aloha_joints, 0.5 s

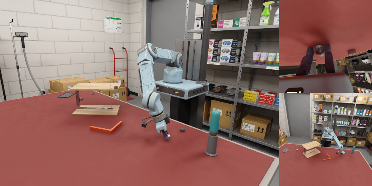R joints -11 77 33 71 -25 51 -113, 557 354 17, -28 32 -91, -76 -65 1, 29. Torso joints 588. Base. Camera 1217 866 450, -65 -71 -26, -74 68 1
[-0.199, 1.342, 0.567, 1.237, -0.438, 0.896, -1.969, 0.41, 0.588, 0.000, 0.000, 0.000]

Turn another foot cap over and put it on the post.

[-0.196, 1.341, 0.570, 1.245, -0.435, 0.882, -1.968, 0.29, 0.588, 0.000, 0.000, 0.000]
